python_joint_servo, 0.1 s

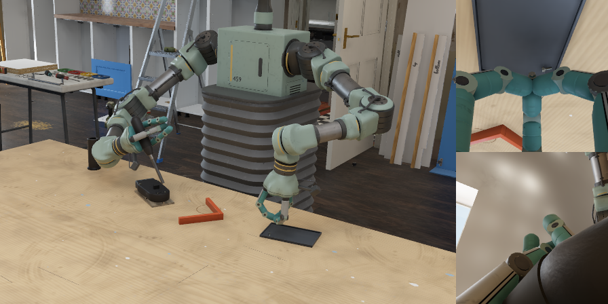R joints 48 29 -66 67 -27 93 -55, 491 -36 238, -18 85 49, -98 -17 -5, 27, tips 0 27 135, 14 14 156, -16 8 156. L joints 60 60 -72 93 -126 94 56, 473 366 43, -1 -14 -99, 59 80 -12, 0, tips 0 8 131, 7 -4 131, -6 -4 131. Torso joints 357. Base. Camera 1760 1157 689, -77 -57 -29, -60 80 3
right.servo_j([0.832, 0.504, -1.158, 1.170, -0.468, 1.617, -0.957])
right.gripper.move(0.027)
right.move_thumb(0.000, 0.027, 0.135)
right.move_index(0.014, 0.014, 0.156)
right.move_middle(-0.016, 0.008, 0.156)
left.servo_j([1.047, 1.049, -1.264, 1.626, -2.192, 1.637, 0.985])
left.gripper.move(0.000)
left.move_thumb(0.000, 0.008, 0.131)
left.move_index(0.007, -0.004, 0.131)
left.move_middle(-0.006, -0.004, 0.131)
torso.move(0.357)
base.move(0.000, 0.000, 0.000)

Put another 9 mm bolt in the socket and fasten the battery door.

right.servo_j([0.834, 0.507, -1.159, 1.175, -0.468, 1.611, -0.953])
right.move_thumb(0.005, 0.035, 0.127)
right.move_index(0.011, 0.008, 0.155)
right.move_middle(-0.015, 0.004, 0.155)
left.servo_j([1.067, 1.034, -1.282, 1.616, -2.091, 1.592, 0.586])
left.move_thumb(0.000, 0.006, 0.130)
left.move_index(0.004, -0.002, 0.129)
left.move_middle(-0.004, -0.003, 0.130)
